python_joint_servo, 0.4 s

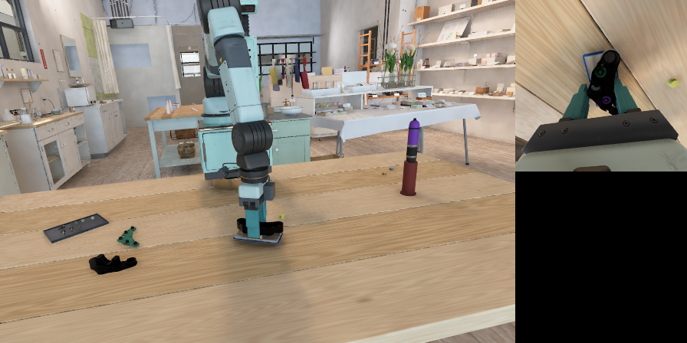R joints 4 56 8 103 -20 21 -42, 474 -14 40, 1 0 -100, -87 49 -1, 46. Camera 1149 -133 392, -94 18 -29, 20 98 -6
arm.servo_j([0.074, 0.985, 0.145, 1.803, -0.344, 0.371, -0.737])
arm.gripper.move(0.046)

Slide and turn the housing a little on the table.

arm.servo_j([0.026, 0.942, 0.068, 1.904, -0.183, 0.299, -0.483])
arm.gripper.move(0.040)
